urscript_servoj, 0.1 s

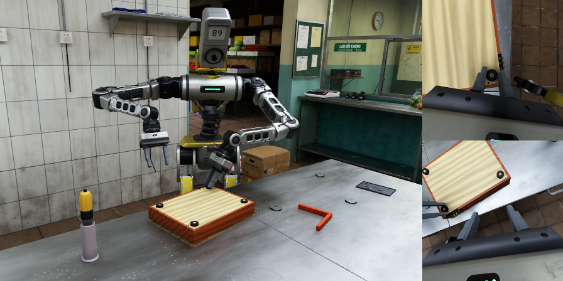R joints 66 72 -80 124 -121 59 38, 441 -248 173, 47 18 -86, 35 -94 0, 61. L joints 57 23 -83 97 -122 58 3, 428 -45 76, 18 -46 -87, -94 -34 -1, 26. Torso joints 437. Base. Camera 1701 -193 587, -96 12 -25, 11 99 2
servoj([1.1566, 1.2574, -1.3936, 2.1713, -2.1161, 1.0283, 0.6660]) # right
rq_move(113) # right
servoj([1.0032, 0.4006, -1.4485, 1.6861, -2.1301, 1.0040, 0.0552]) # left
rq_move(196) # left
set_torso([0.437])
set_base([0.000, 0.000, 0.0000])

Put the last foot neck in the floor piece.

servoj([1.1568, 1.2572, -1.3935, 2.1711, -2.1152, 1.0287, 0.6652]) # right
servoj([1.0000, 0.4026, -1.4464, 1.6815, -2.1210, 0.9966, 0.0472]) # left
rq_move(161) # left
set_base([0.000, 0.000, -0.0004])
